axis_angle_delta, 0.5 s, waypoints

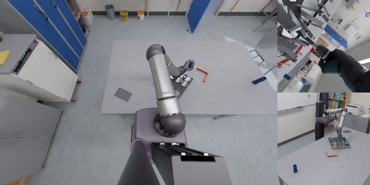R 574 -354 171, -2 -100 -6, 99 -1 -11, 0, tips 35 64 103, 20 37 69, 6 35 69, -9 31 64, -22 30 62. Base. Camera 3 154 843, 41 1 -91, 1 -100 0

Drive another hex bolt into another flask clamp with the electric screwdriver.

position: 0.0 -0.1 -0.2; rotation: 0.85 0.43 -0.30 0.3; thumb: -0.1 0.2 -0.1; index: 0.1 0.8 -1.1; middle: 0.0 0.8 -1.0; ring: -0.1 1.0 -1.0; little: -0.1 0.9 -1.4
base: 0.0 0.0 0.0
